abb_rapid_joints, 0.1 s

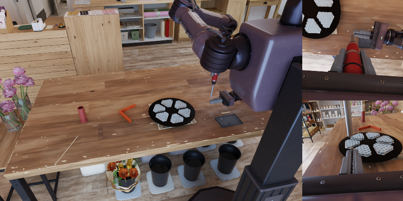R joints 41 32 -90 59 -8 57 -147, 451 -15 882, 0 99 -13, 100 0 0, 2. L joints 107 10 -112 96 -70 15 -5, 451 -2 1083, 0 1 -100, 0 -100 -1, 29. Torso joints 872. Base. Camera -520 563 1644, 80 -16 -58, -20 -98 -1
T_ROB_R: MoveAbsJ [40.5,31.7,-90.2,58.7,-8.0,56.9,-146.8], vmax, fine, tool0;
T_ROB_R: g_MoveTo 1.7;
T_ROB_L: MoveAbsJ [107.4,10.2,-111.6,95.6,-70.1,15.0,-5.1], vmax, fine, tool0;
T_ROB_L: g_MoveTo 29.4;
Set_torso [871.8];
Set_base [0.0,0.0,0.0];

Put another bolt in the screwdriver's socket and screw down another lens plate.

T_ROB_R: MoveAbsJ [40.5,31.7,-90.2,58.6,-8.0,56.9,-146.9], vmax, fine, tool0;
T_ROB_R: g_MoveTo 0.4;
T_ROB_L: MoveAbsJ [107.2,10.0,-111.5,95.5,-70.0,14.9,-4.9], vmax, fine, tool0;
T_ROB_L: g_MoveTo 0.3;
